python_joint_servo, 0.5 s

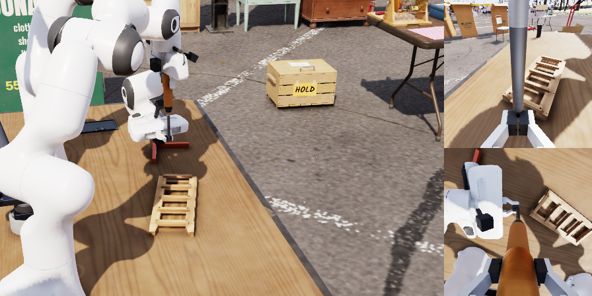R joints 44 30 16 78 -9 72 43, 453 228 321, 1 0 -100, 31 -95 0, 34. L joints -10 20 -1 150 93 82 10, 451 239 122, 25 -96 -14, -97 -25 0, 2. Camera 111 -1511 940, 26 86 -43, 96 -28 2
right.servo_j([0.770, 0.531, 0.283, 1.369, -0.159, 1.256, 0.748])
right.gripper.move(0.034)
left.servo_j([-0.172, 0.357, -0.012, 2.616, 1.622, 1.432, 0.172])
left.gripper.move(0.002)

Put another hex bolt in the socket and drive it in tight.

right.servo_j([0.771, 0.531, 0.283, 1.368, -0.159, 1.257, 0.749])
right.gripper.move(0.000)
left.servo_j([-0.180, 0.358, -0.021, 2.614, 1.606, 1.438, 0.173])
left.gripper.move(0.017)
